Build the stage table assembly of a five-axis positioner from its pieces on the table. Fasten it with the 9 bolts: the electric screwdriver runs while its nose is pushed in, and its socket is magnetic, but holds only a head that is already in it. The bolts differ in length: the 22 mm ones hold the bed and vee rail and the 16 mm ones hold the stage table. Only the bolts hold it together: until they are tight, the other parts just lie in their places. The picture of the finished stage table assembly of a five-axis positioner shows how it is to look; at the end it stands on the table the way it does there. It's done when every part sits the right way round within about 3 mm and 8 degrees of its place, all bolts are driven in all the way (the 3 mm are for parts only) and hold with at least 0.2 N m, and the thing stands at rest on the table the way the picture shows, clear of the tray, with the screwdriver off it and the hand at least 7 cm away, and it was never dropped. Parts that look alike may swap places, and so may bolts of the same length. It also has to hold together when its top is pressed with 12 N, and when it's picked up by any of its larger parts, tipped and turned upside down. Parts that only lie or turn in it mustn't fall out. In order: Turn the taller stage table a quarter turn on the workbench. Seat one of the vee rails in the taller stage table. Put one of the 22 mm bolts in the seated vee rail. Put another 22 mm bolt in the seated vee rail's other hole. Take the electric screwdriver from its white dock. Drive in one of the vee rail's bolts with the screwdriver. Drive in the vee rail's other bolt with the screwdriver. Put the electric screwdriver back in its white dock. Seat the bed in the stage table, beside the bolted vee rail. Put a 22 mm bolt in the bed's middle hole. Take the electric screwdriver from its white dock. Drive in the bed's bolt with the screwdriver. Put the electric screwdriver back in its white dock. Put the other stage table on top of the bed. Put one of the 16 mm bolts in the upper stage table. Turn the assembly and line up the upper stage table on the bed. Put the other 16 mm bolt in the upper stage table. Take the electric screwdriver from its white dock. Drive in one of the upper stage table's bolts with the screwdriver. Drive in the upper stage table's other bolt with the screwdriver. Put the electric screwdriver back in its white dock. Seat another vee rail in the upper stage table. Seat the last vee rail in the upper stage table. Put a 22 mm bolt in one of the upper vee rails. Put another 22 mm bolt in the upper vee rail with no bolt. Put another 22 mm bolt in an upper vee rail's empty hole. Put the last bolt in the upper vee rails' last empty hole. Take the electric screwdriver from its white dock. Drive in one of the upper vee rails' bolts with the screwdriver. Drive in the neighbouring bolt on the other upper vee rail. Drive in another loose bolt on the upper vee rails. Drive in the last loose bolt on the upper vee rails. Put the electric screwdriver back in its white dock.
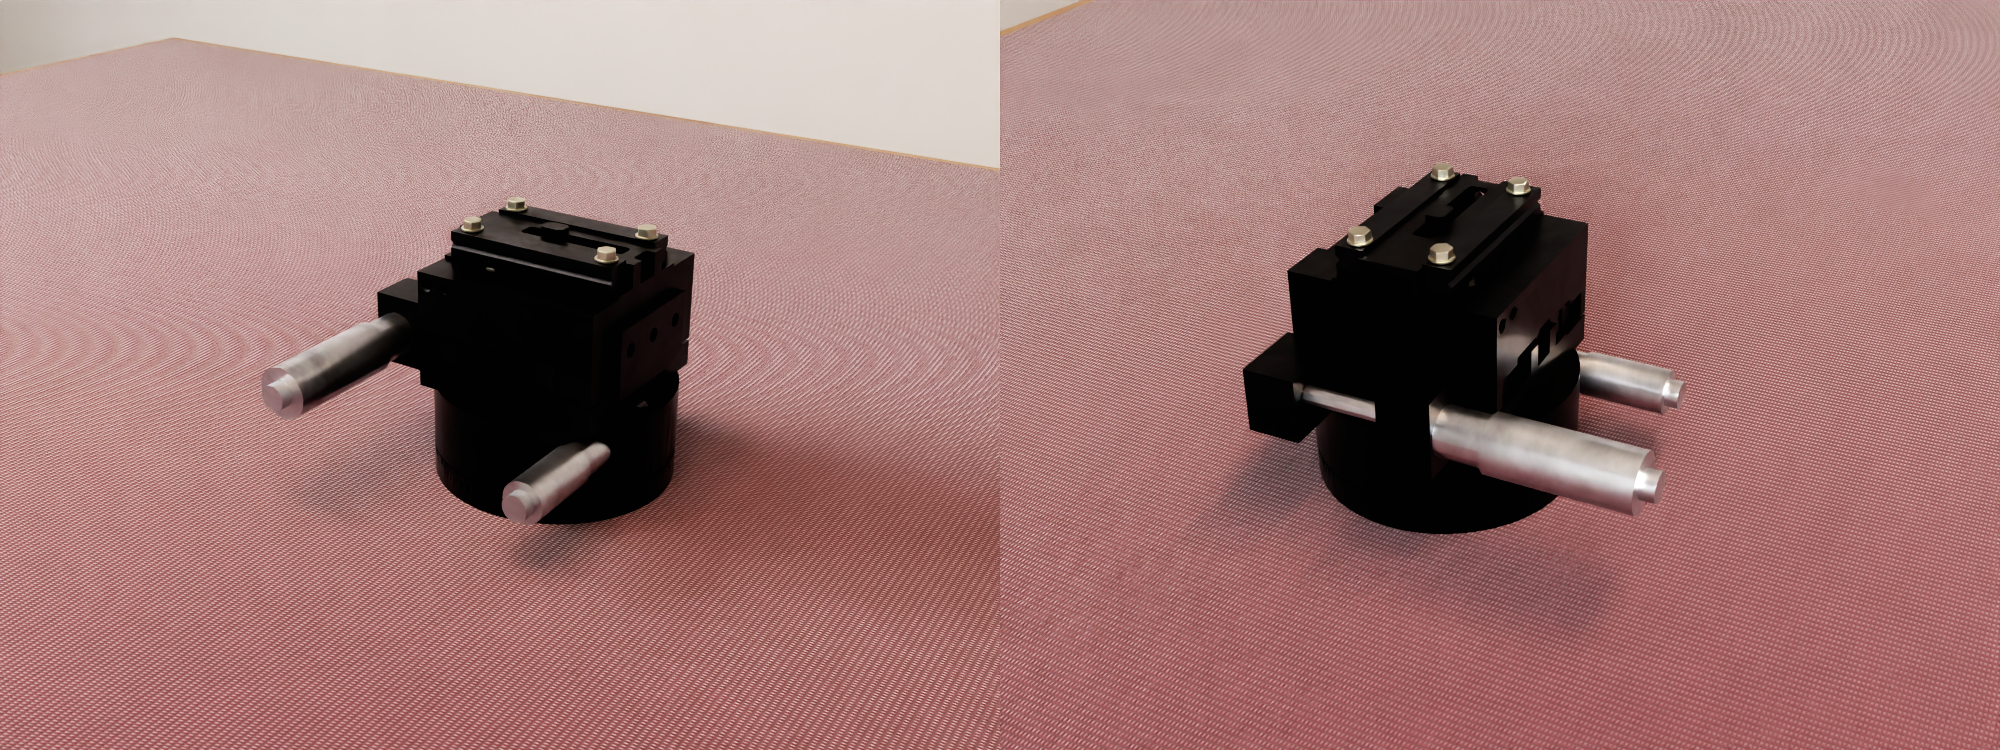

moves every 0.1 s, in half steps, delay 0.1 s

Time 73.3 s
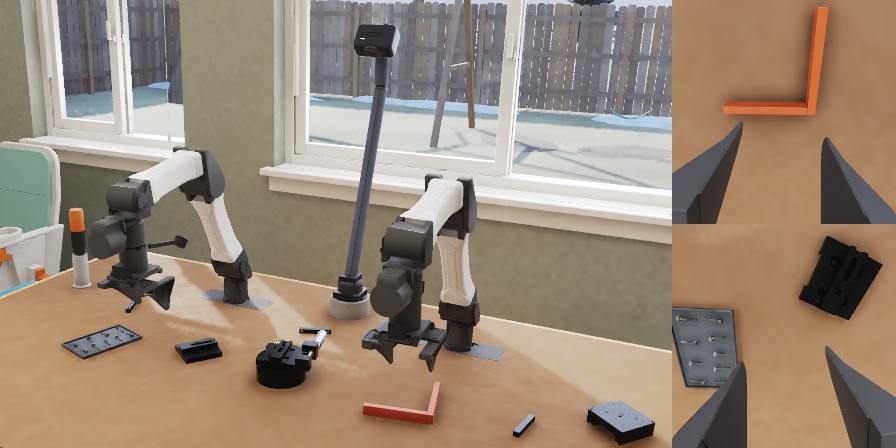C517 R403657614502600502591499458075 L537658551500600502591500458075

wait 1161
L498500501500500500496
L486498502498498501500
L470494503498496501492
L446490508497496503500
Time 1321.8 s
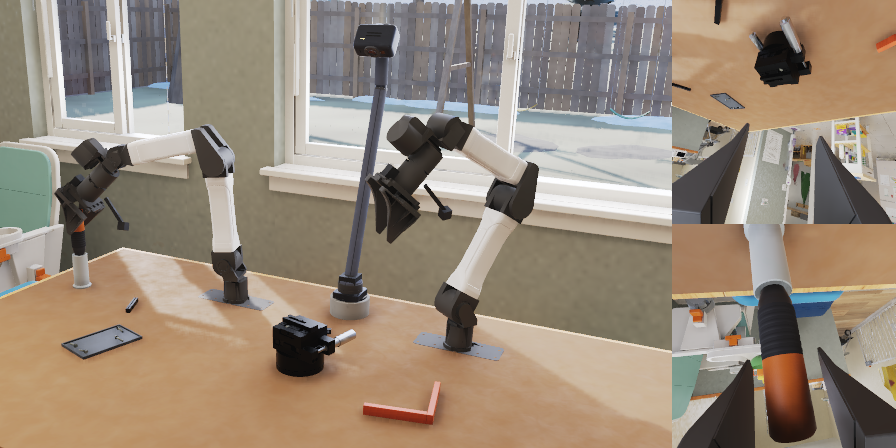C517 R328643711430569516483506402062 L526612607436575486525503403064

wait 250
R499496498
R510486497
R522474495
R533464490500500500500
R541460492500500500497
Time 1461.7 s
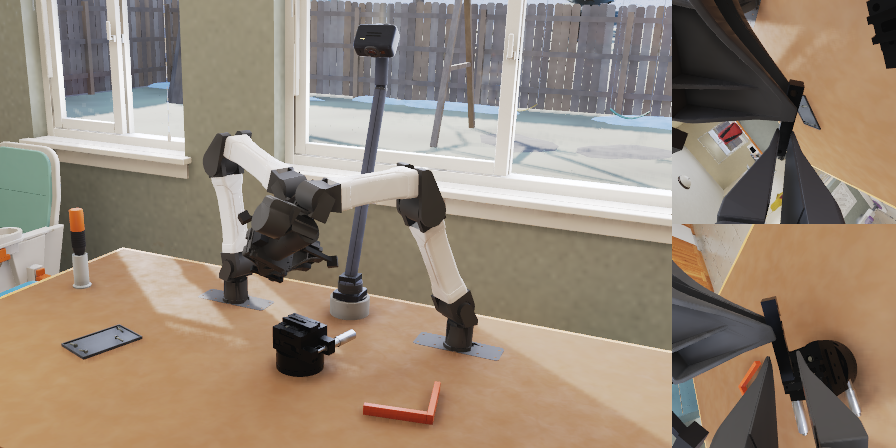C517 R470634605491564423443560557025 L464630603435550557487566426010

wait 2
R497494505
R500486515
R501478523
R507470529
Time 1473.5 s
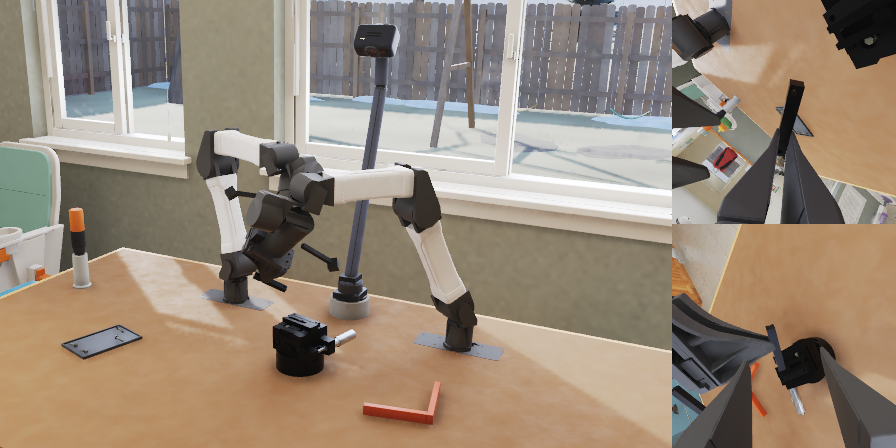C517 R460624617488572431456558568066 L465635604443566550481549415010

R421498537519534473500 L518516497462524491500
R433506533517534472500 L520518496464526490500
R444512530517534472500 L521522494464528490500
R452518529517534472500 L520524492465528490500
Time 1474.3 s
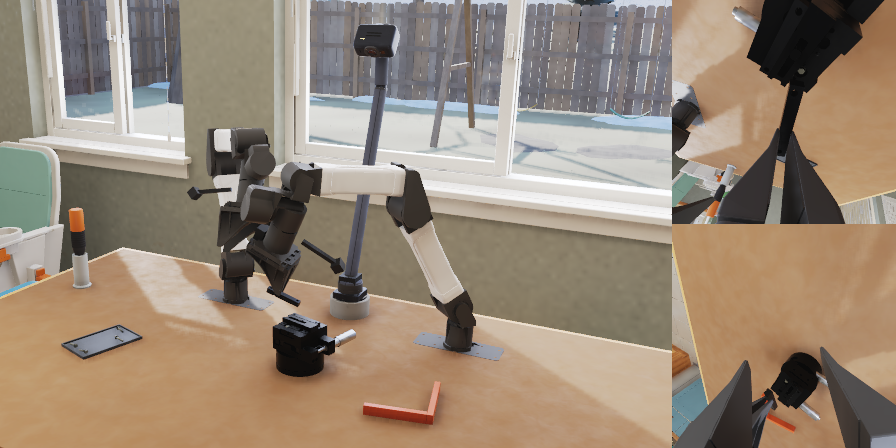C517 R439627627490588453505548588066 L472642601465589530457513411010

R473516529510536472500 L522528489471532486500
R475514527510534472500 L522524489473532485500
R478512525510534470500 L520524490474532485500
R480514523510536470500 L517528495481526485500
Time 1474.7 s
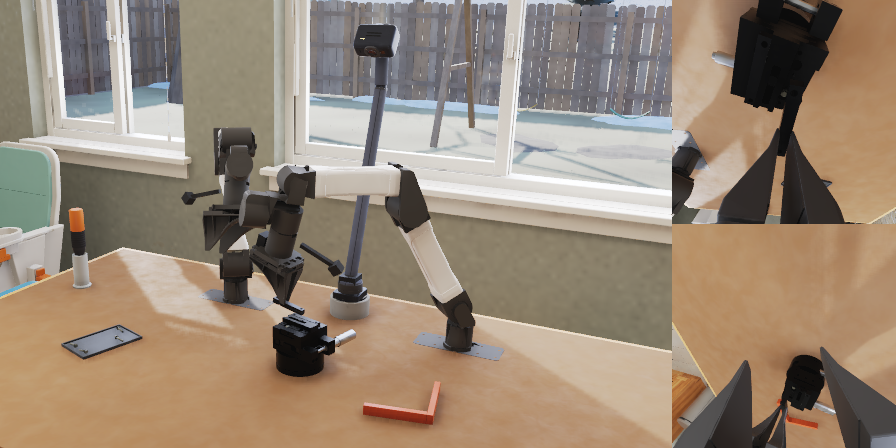C517 R433630632496592461531538587066 L475647599476595519442502419010

R484518517510536470500 L512534498487518485500
R486524508508536472500 L508536500494510487500
R487530498508536472500 L502532499499504490500
R485540492508536470500 L500520500
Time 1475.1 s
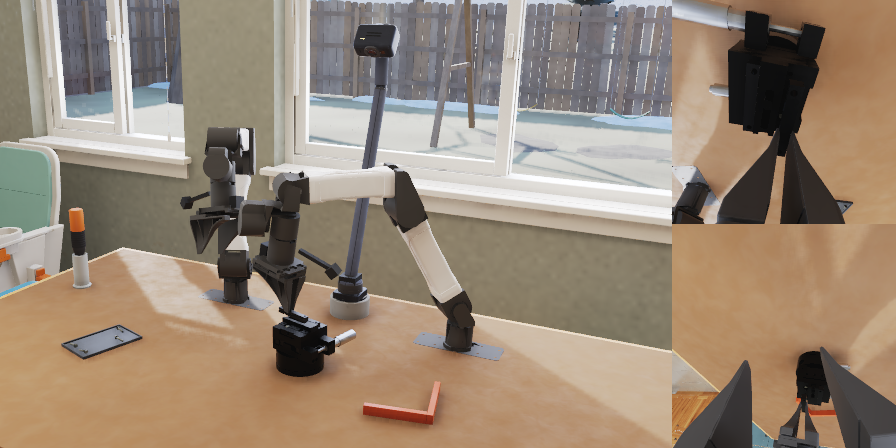C517 R430633635505594466554527580066 L478652598487598512432500426010

R483548486508536470500
R481550485506534471500
R481546485504532474500
R484538488504528478500
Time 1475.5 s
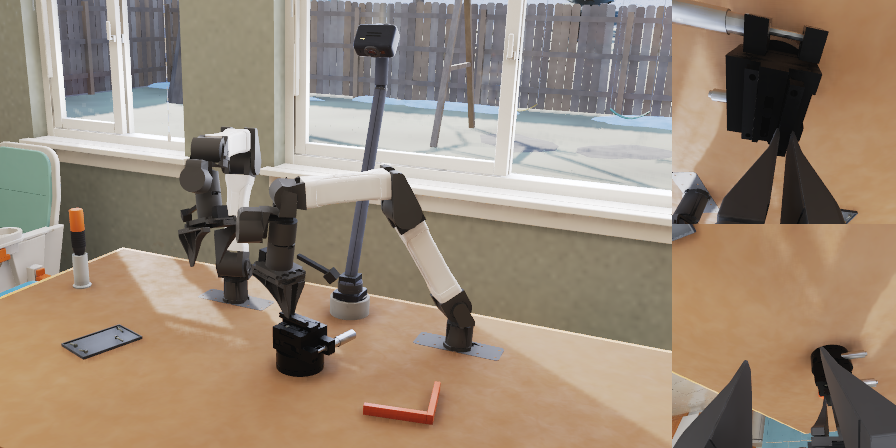C517 R428640633514594467573513567066 L478654598489598513432502426010

R487530491503522482500
hold
hold
hold
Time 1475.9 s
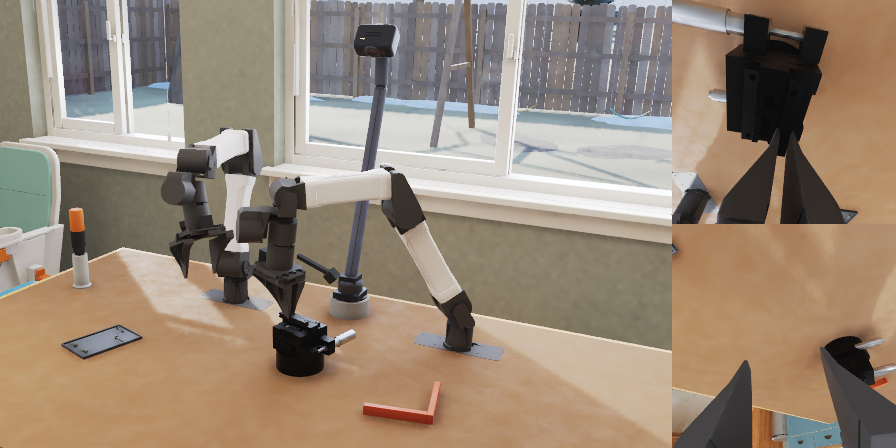C517 R425645631519592466582504557066 L478654598489598513432502426010

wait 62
L499504498
L501510496500500500500
R500504500 L501514496500498500500
hold
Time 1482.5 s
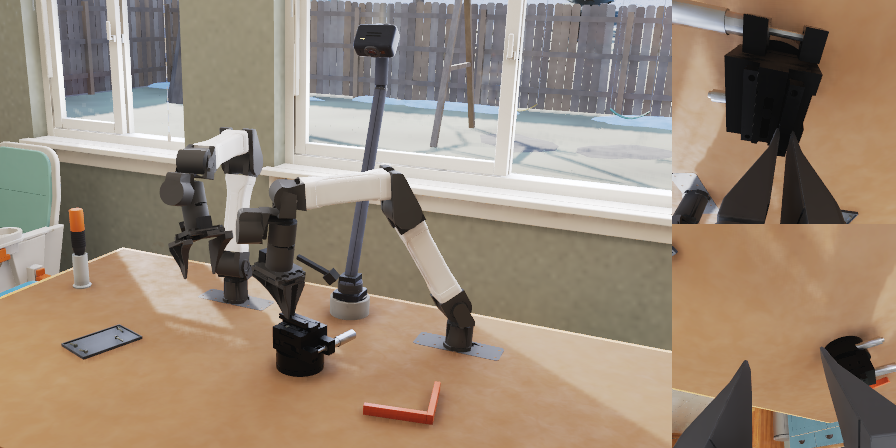C517 R425645631519592466582503557066 L478655598489598513432502426010

L501504496
R499504498499502498500 L501500496500500500500
hold
hold
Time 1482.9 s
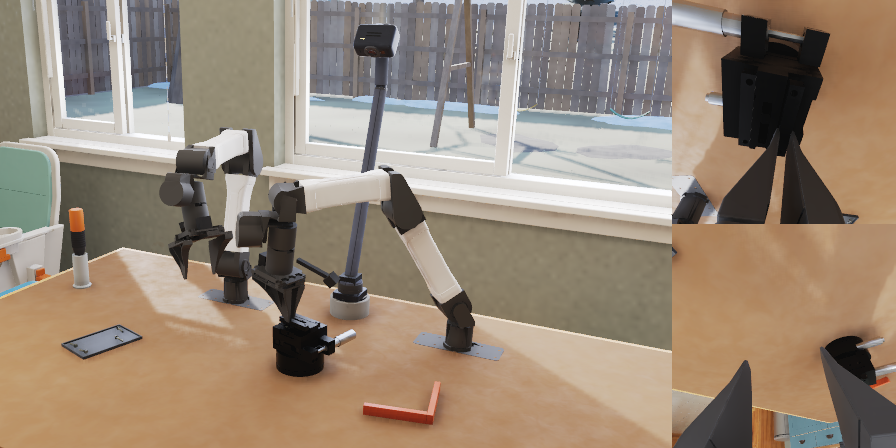C517 R425646631520592466583503556066 L478656598489599513433502426010

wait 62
L501498504
L500496508500502500500
L502498508500502500500
hold
L502498506
L501496504
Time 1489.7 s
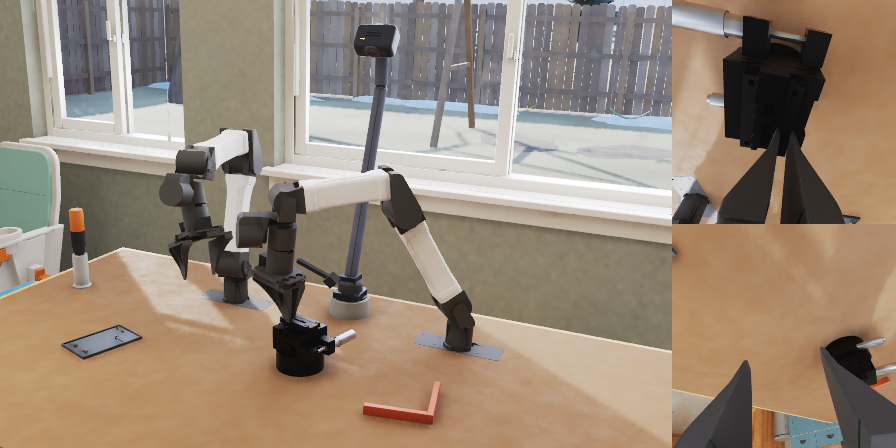C517 R425646631520592466583503556066 L478656599490599513432503427010

hold
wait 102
L501498504
L502498506500502500514
L502498506500502500507
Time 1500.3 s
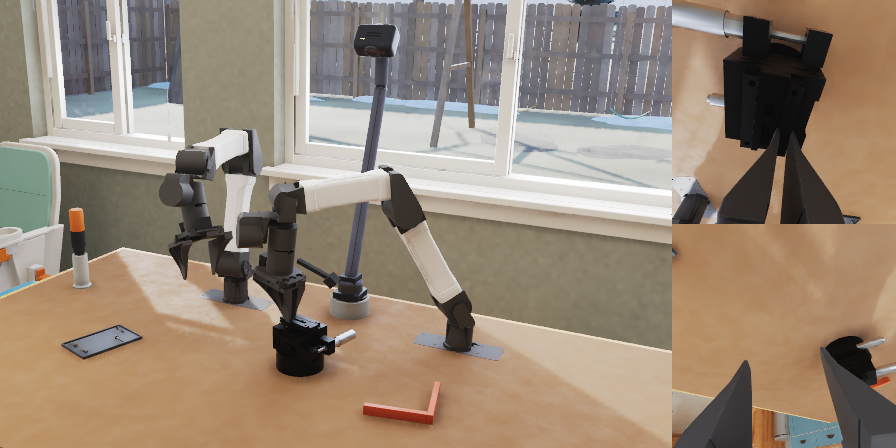C517 R425646631520592466583503556066 L478656599489599513432503427011

hold
L502498501500500500500
L502494501
L502478499500500500500
L501462498501498502500
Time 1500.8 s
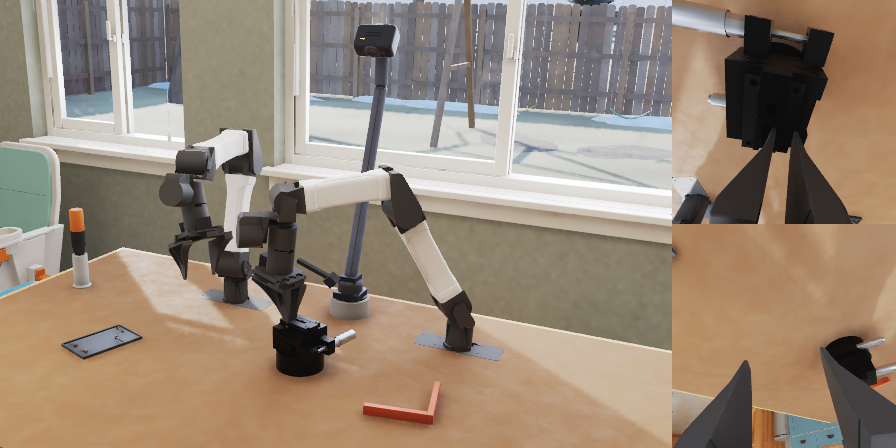C517 R425646631520592466583503556066 L479656599490599513432503427017

L499458496499498504500
L499468496499500504500
L501482498499500504500
hold
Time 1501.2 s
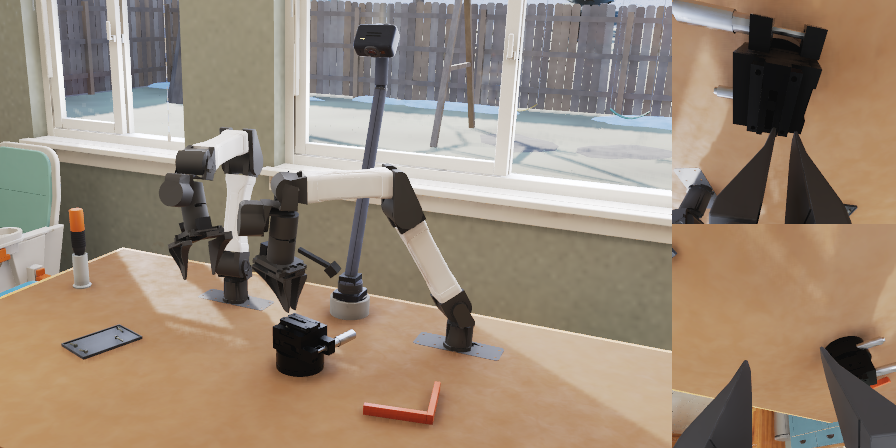C517 R425646631520592466583503556066 L479650599488598513432501427017

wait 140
R502500499
hold
hold
hold
hold
hold
hold
hold
hold
hold
hold
R494502494501500502495 L506488494501496504500
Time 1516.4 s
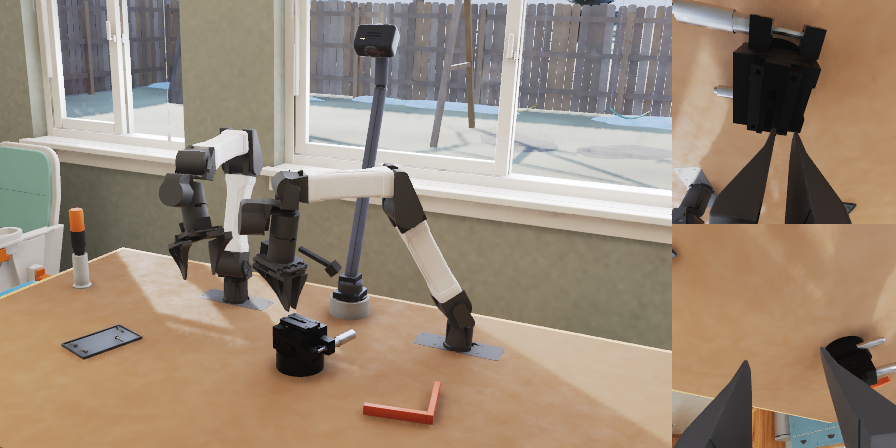C517 R425646631520592466583503556066 L479650598487598513432501426017

R479504486504498507500 L517478488504490507500
R463506476508496512491 L530468481508484512500
R446508466512494517500 L544458474512476517500
R427512460515494523488 L556452470513472523500
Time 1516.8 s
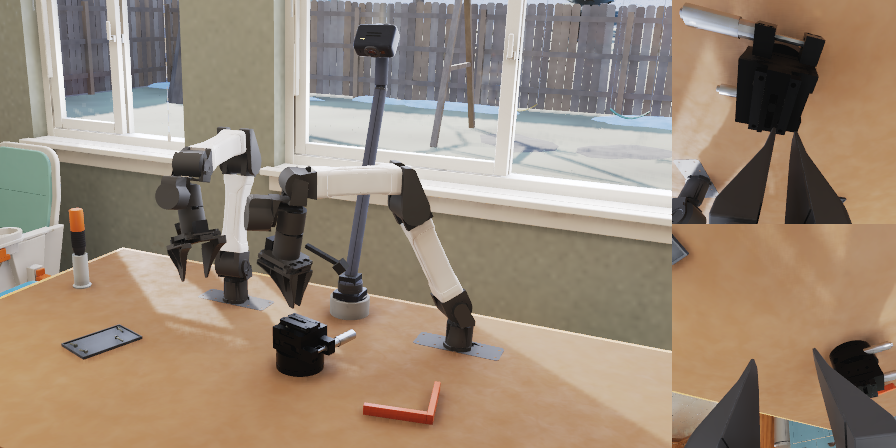C517 R421647629516594470582505558053 L482646596482597515437500422017

R410518452521490527500 L566448469516468526500
R399526449524488530488 L572448474517466528500
R392532449526486532500 L576448481515466529500
R394536453530486531488 L576452489513466529500
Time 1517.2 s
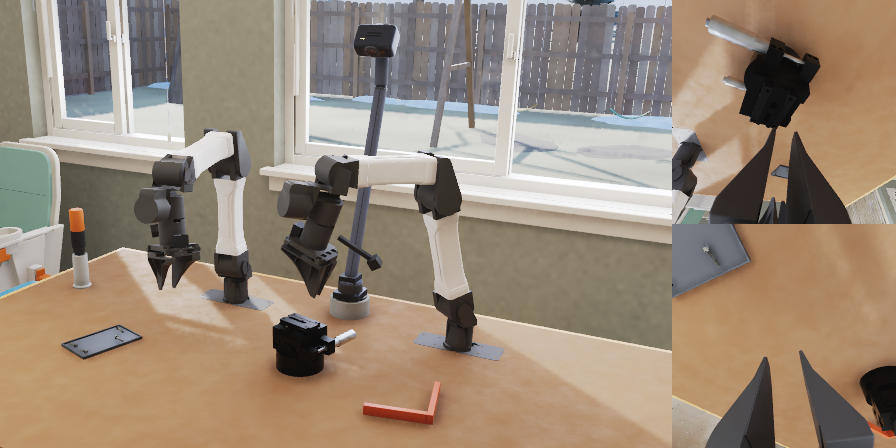C517 R406650621502598481577511563029 L493638591465592518453499412017

R392538455532484530500 L578454495514468531500
R393542457533482527496 L580460501514468531500
R397544464533482526500 L577464506512468532500
R400548468534482523500 L575470513510468534500
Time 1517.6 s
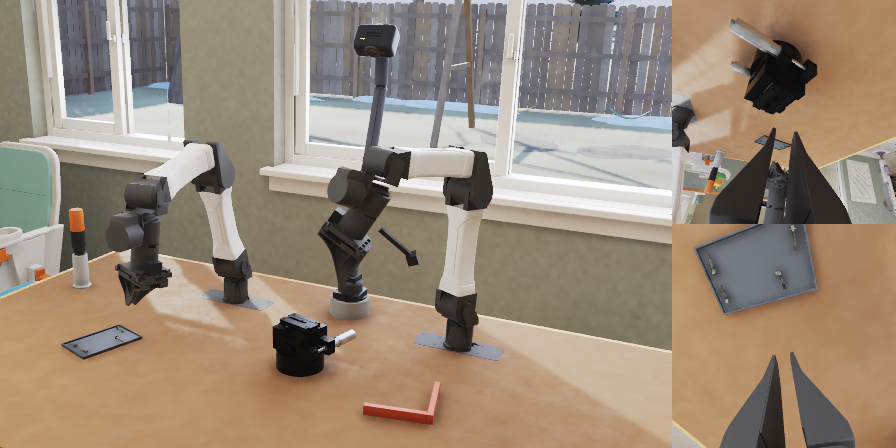C517 R388657613485599499568511572013 L506630589445582516471499404017

R403552471536482521500 L573474520509468535500
R411556477533484519500 L570480523506470534500
R425556487529486514500 L560488526506474532500
R444552496522490510500 L549494523504478526500
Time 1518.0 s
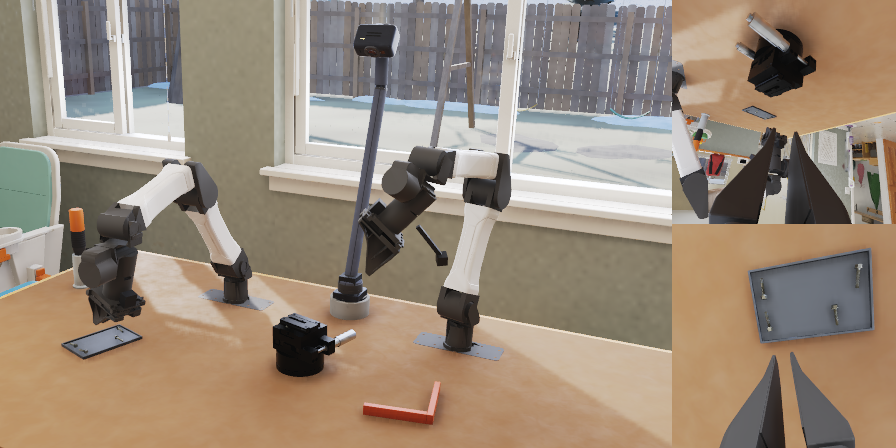C517 R372665608472595516559504580013 L519626592428569507490500401017

R464550498514494506500 L536498522503482522500
R480544498 L524500516501488516500
R491538499
R496530501
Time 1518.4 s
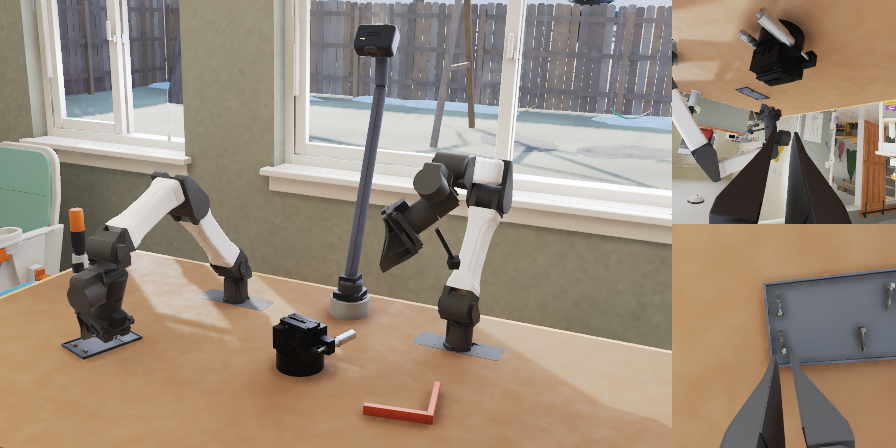C517 R367673607469592522556500583013 L525625595420560500499500400017

L501500502
hold
hold
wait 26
R497510505
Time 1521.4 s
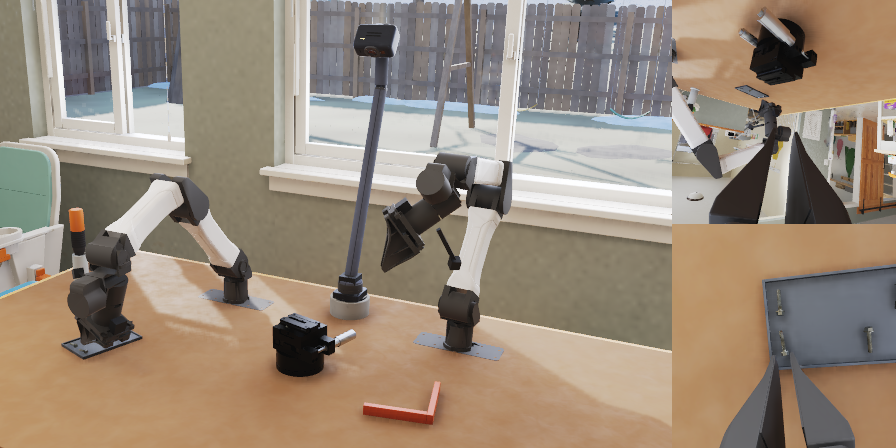C517 R367675607468592521556500583013 L525625596419559500500500400017

R497520505
R497528505
R497528505502498501500
R499522502502496501500
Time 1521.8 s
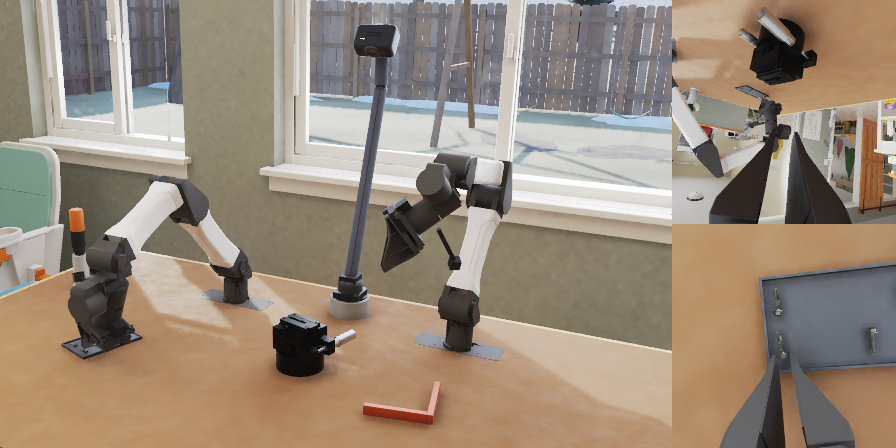C517 R367678607469592522556500583013 L525625596419559500500500400017

R501510504
R503498503500498500500
R503496503500498500500
R501498502
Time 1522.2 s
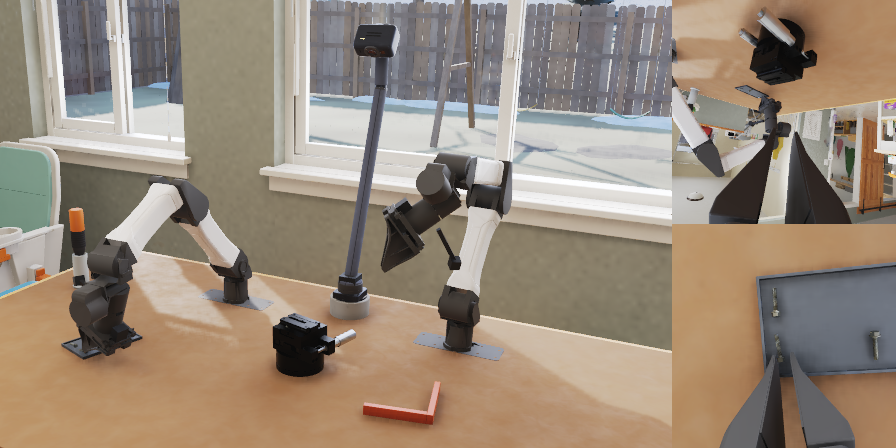C517 R367680608468592522555499584013 L525625596419559500500500400017

R493508504500502500500
R491516505
hold
hold
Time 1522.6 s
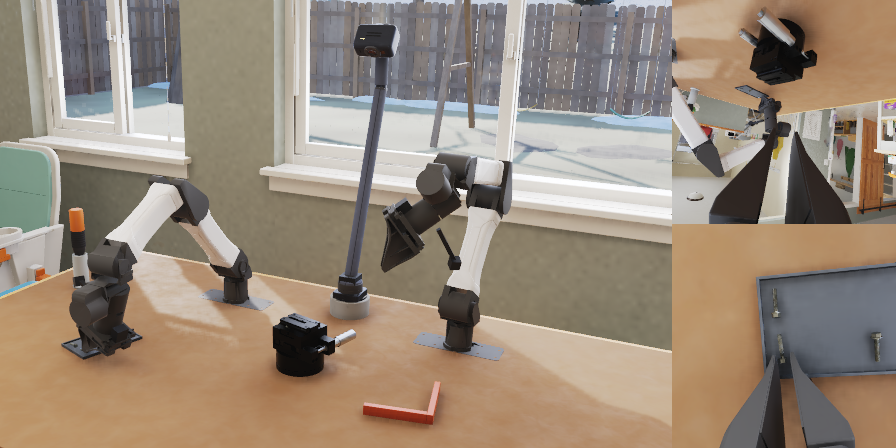C517 R366681608468592521555500583013 L525625596419559500500500400017

hold
hold
R497510505
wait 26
R500508500
R503510497502498499500
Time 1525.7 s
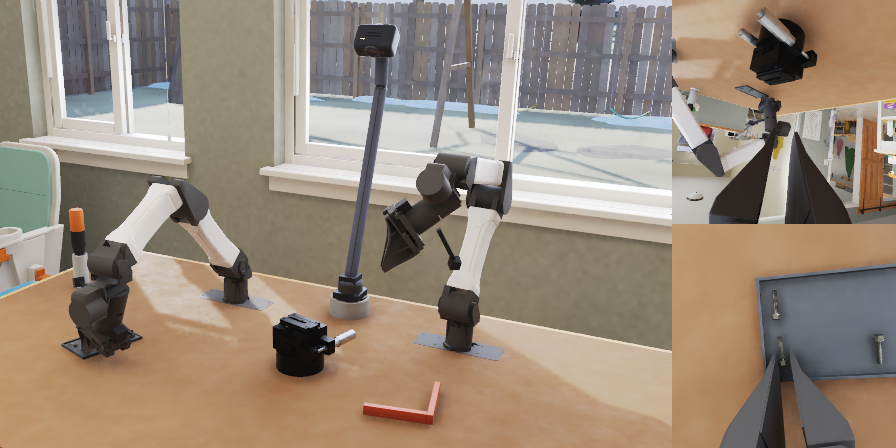C517 R366681608468592521555500583013 L525625596419559500500500400017

R501508498
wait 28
R502508499500500500494
hold
hold
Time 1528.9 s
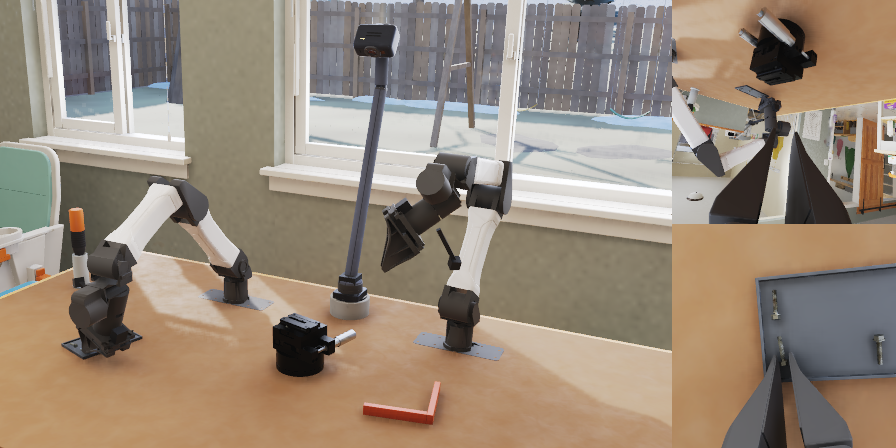C517 R367681608468592521555500584009 L525625596419559500500500400017

hold
R502504499502500499497
R500490500
R498474499500500500500
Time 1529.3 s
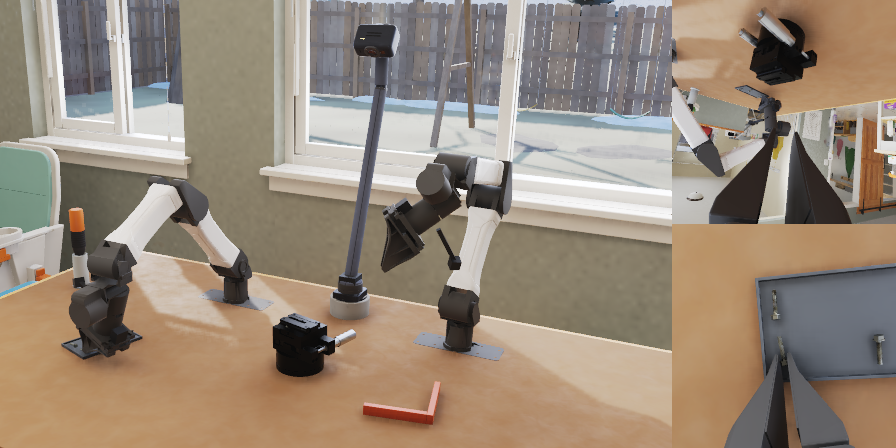C517 R367681608468592522555500583008 L525625596419559500500500400017

R497464497
R497460497498500501500
R497460497
R497462497
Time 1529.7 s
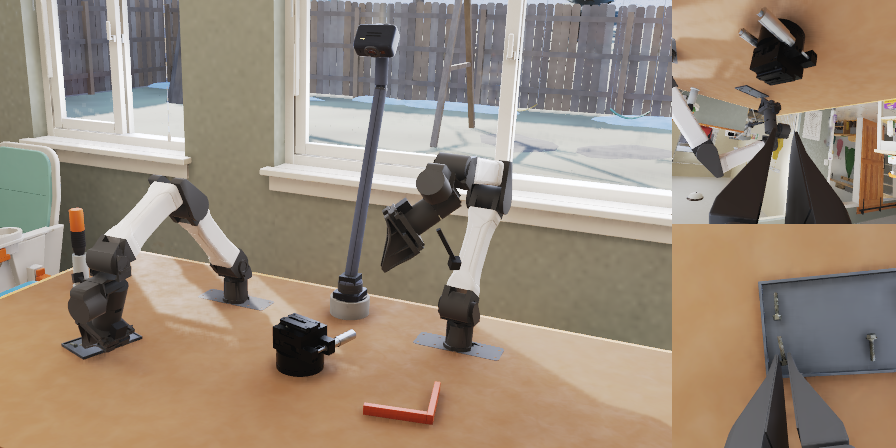C517 R366677608468592523555498583008 L525625596419559500500500400017

hold
hold
hold
hold
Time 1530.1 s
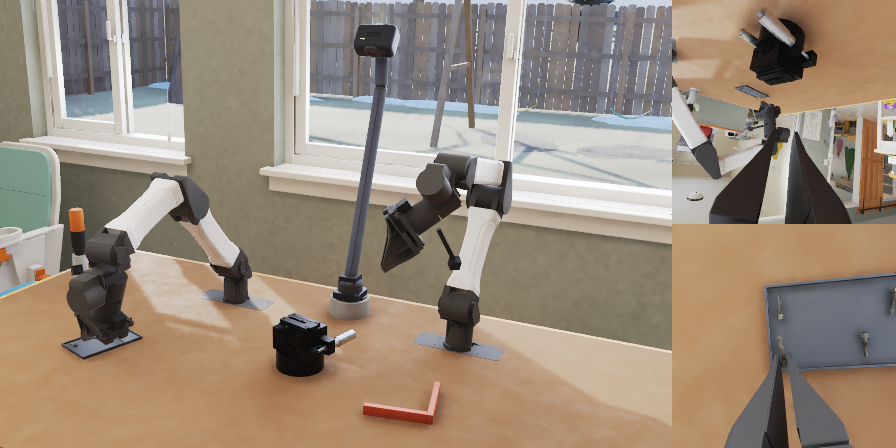C517 R366673608468592522555499583008 L525625596419559500500500400017

hold
hold
R498490501
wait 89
R500492500
R512492490493500498500
R525494478486502494500
R546494465478502490500
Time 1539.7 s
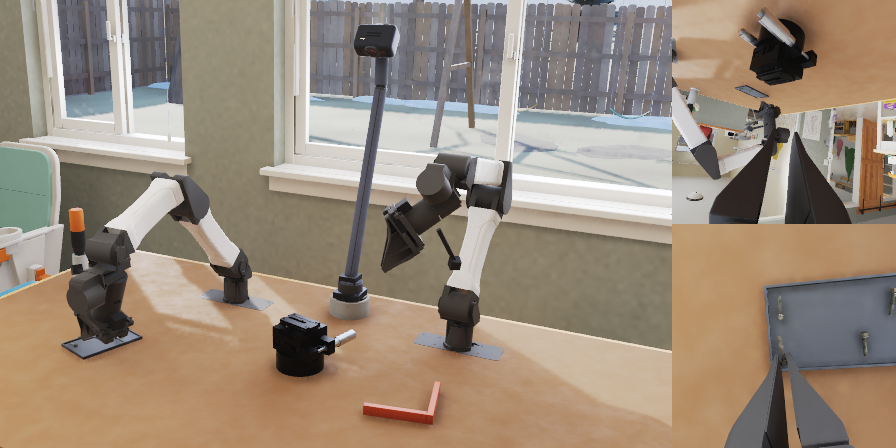C517 R367673607468592521555500583008 L525625596419559500500500400017

R565494453473500485500
R583494443467500481500
R597492435463498476500
R609490433462498472500
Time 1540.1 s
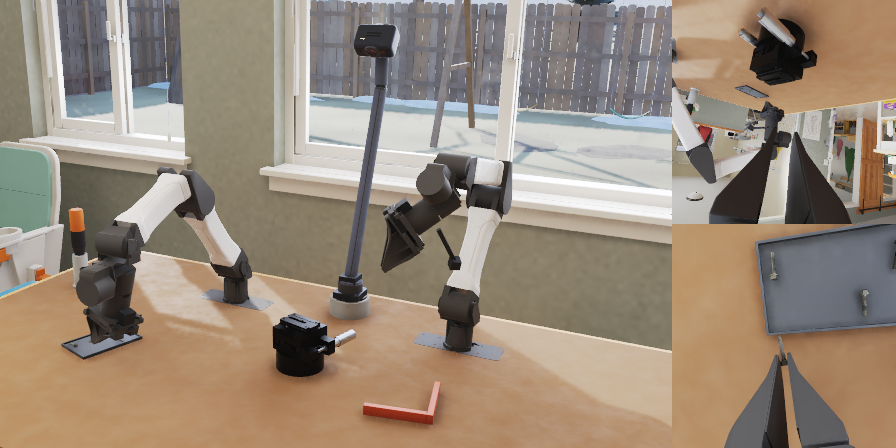C517 R376672600476597508556508582008 L525625596419559500500500400017

R616486433463498469500
R621480438465496467500
R624476441465494467500
R626470447467494466500
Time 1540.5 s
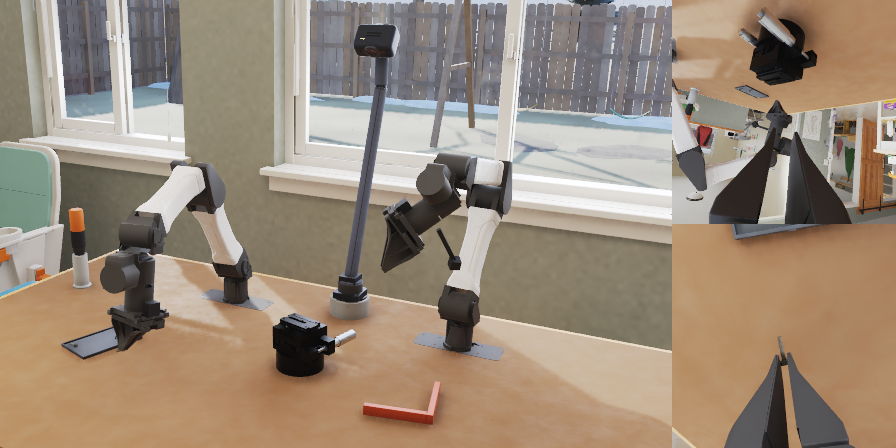C517 R395671589493599486557515581008 L525625596419559500500500400017

R627468451471492465500
R627466457472490463500
R629466465474488462500
R633466476478488461500
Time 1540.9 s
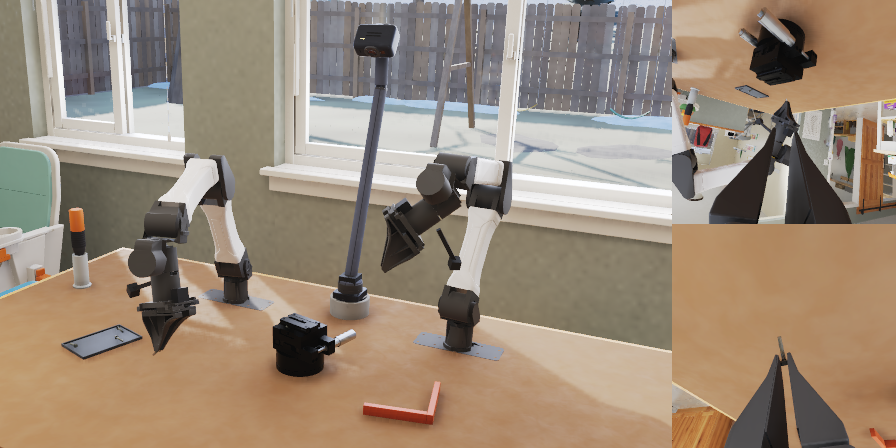C517 R416666580514594468557518580008 L525625596419559500500500400017

R637464481480486460500
R637464490481484460500
R634464495481482460500
R631462504483480459500
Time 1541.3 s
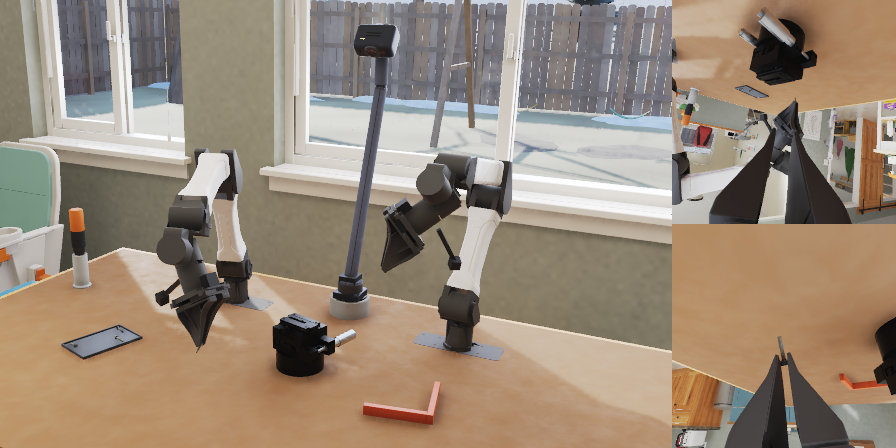C517 R439661576538583459555515582008 L525625596419559500500500400017

R629460513485478458500
R629458525487474458500
R626456537490474459500
R620454545492472461500
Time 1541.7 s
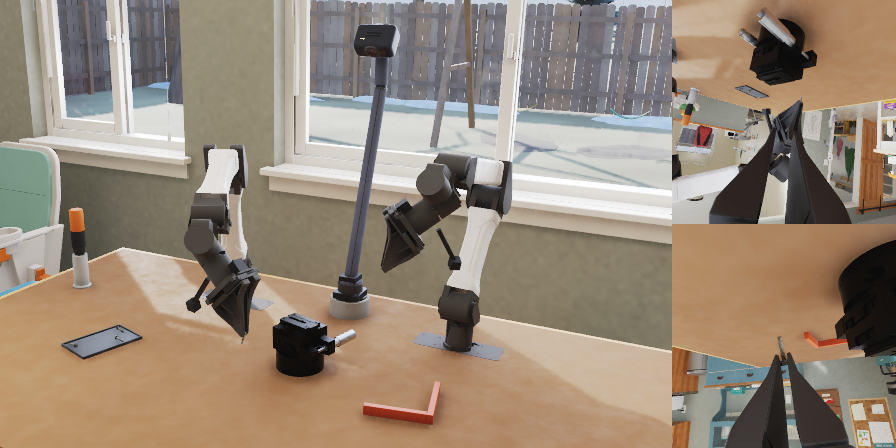C517 R461655577562567459547511588008 L525625596419559500500500400017

R614452551495472462500
R604456554496472466500
R589466552498474471500
R563492541498480480500
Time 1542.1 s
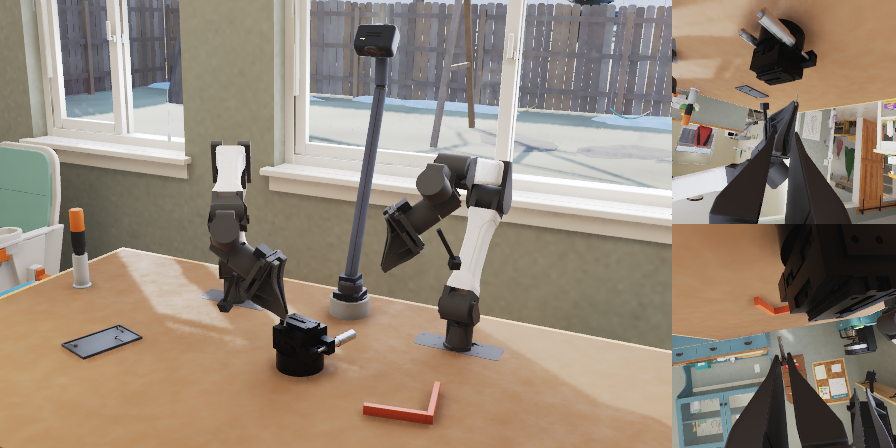C517 R480647585581550468534505594008 L525625596419559500500500400017

R539516526
R519530513501494496500
R509528508
R506518505
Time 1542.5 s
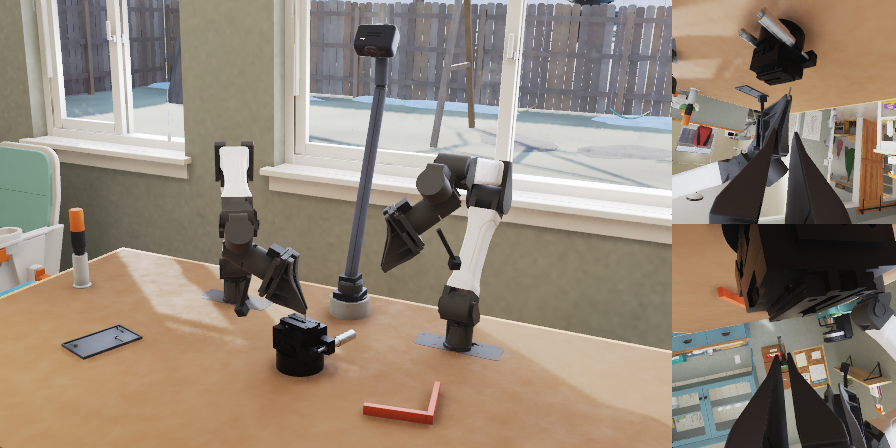C517 R488649590587543475527503596008 L525625596419559500500500400017

hold
hold
hold
hold
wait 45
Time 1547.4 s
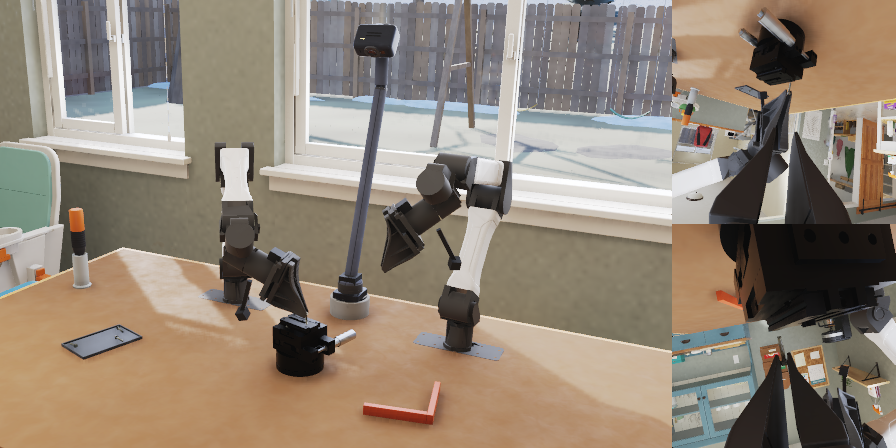C517 R489650590587542475526503596008 L525626596419559500500500400017

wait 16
R502508501
R501510502
R501512504
R499512502
R498512501499500498500
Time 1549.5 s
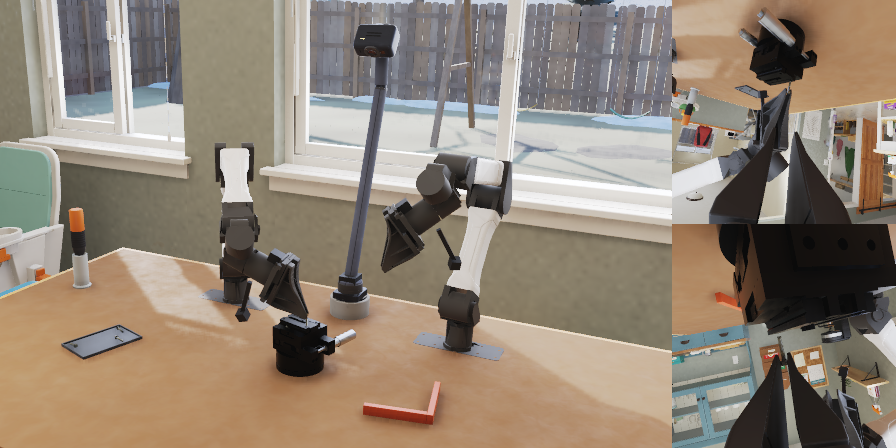C517 R488651590587542475526503596008 L525626596419559500500500400017

R496510499
R496512499500502500500
R496514499
R494516500502502501500
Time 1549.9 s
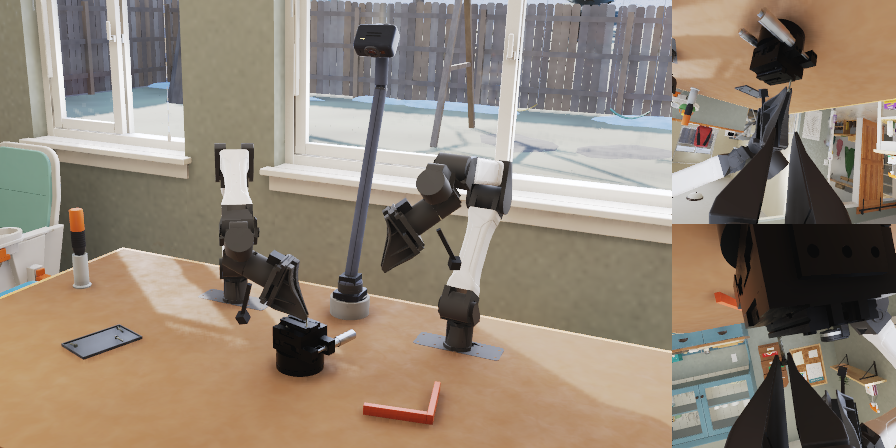C517 R488652590588541475526504596008 L525626596419559500500500400017

hold
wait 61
R496512501
R498498501
R498490499
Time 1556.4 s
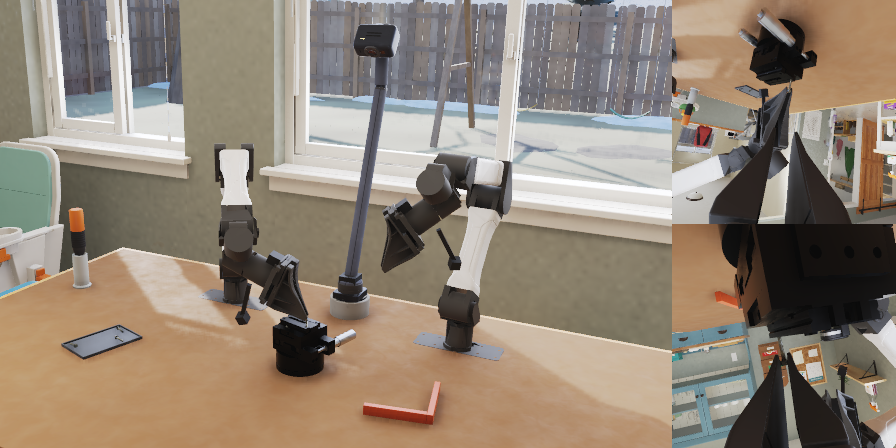C517 R489652590588541475526504597008 L525626596419559500500500400017

R498488499
hold
hold
R499492496498500501500
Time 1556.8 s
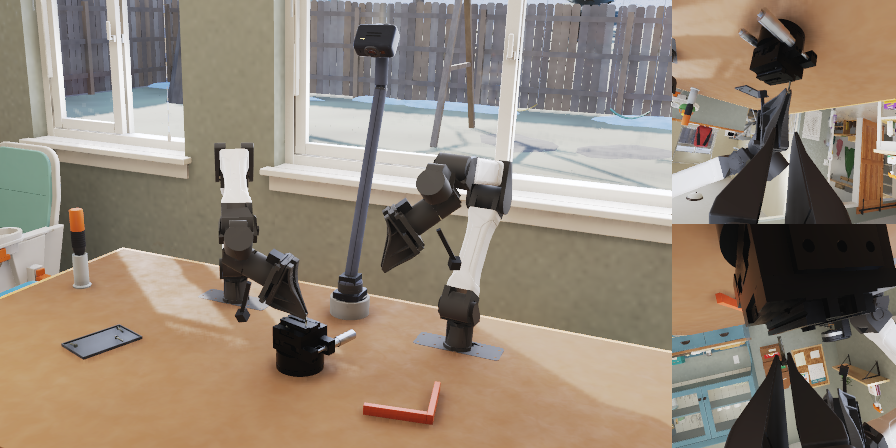C517 R488651590587542475526502596008 L525626596419559500500500400017

hold
hold
hold
hold
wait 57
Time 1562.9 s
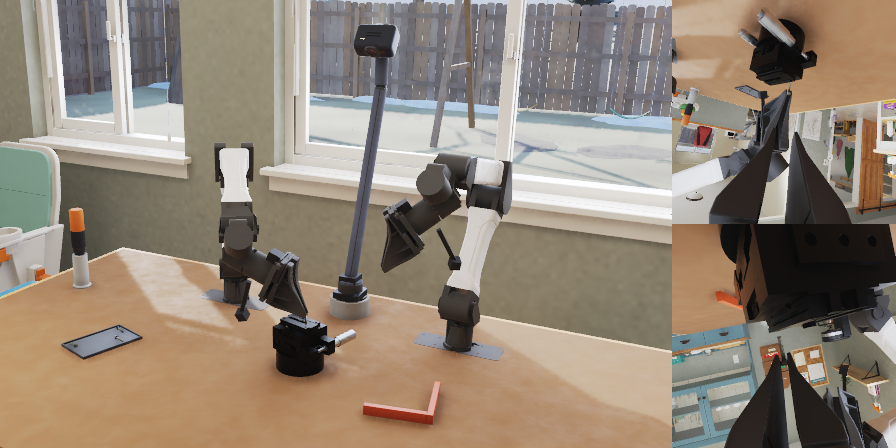C517 R488650590587542475527503596008 L525626596419559500500500400017

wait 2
R500498500
R498502499
R496506499
R498510501
R496514501500502500500
R496514499
R496516499
R496512499
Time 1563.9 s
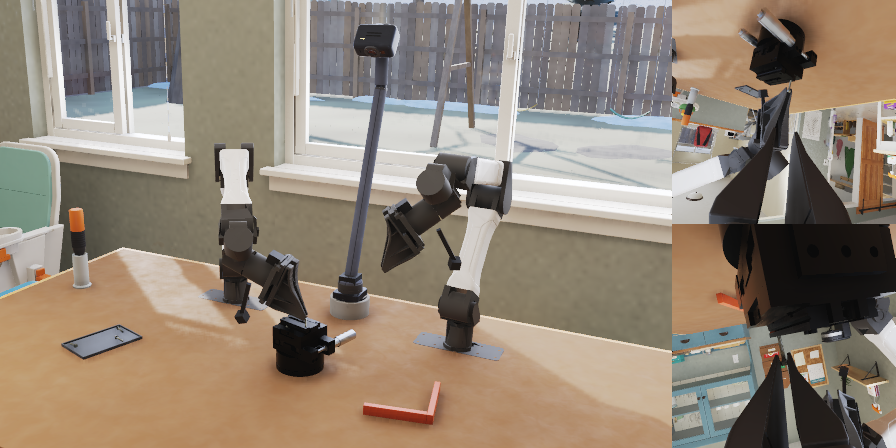C517 R488652590587542474527503596008 L525626596419559500500500400017

R498512499
hold
hold
hold
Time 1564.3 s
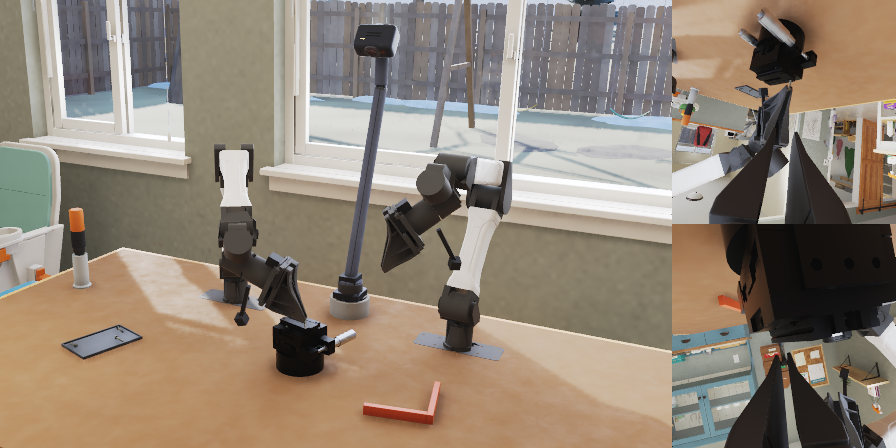C517 R488653590587542474527503596008 L525626596419559500500500400017

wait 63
R500508500
R504512501
R504516501502500499500
R502516501
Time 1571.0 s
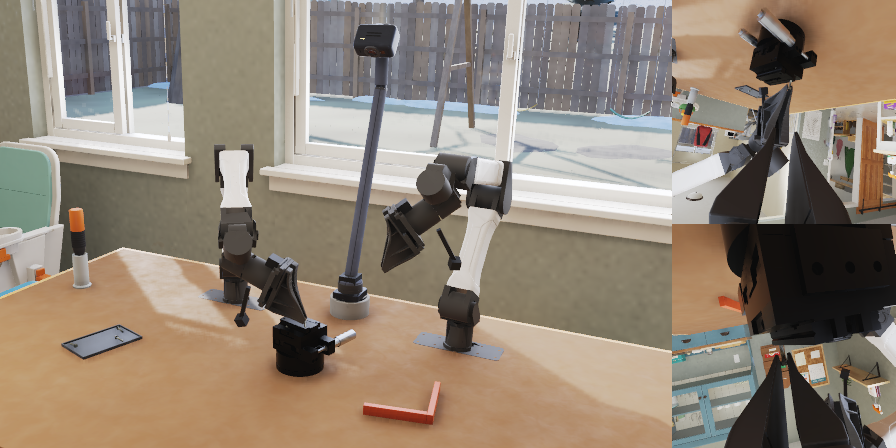C517 R488654590587541474527503596008 L525626596419559500500500400017

R502514501501498502500
hold
R502506501500498500504
R502504499502500499500
